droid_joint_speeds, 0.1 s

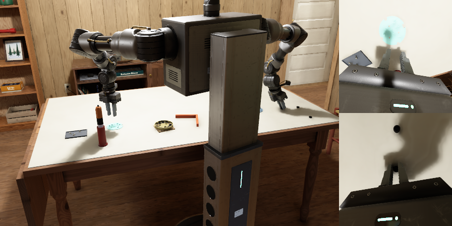R joints 65 77 -123 88 -44 -33 22, 262 -714 781, -7 -50 -87, -99 12 1, 15. L joints 89 28 -125 83 -55 4 -89, 557 279 857, -1 -1 -100, -82 -58 1, 26. Torso joints 812. Base. Camera -957 744 1509, 81 -44 -39, -49 -87 -3

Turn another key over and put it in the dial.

[0.27, 0.32, 0.17, 0.44, -0.31, -0.06, -0.02, 0.89, -0.08, 0.02, 0.26, 0.08, 0.05, 0.23, 0.26, 0.76, 0.000, 0.000, 0.000, 0.00]
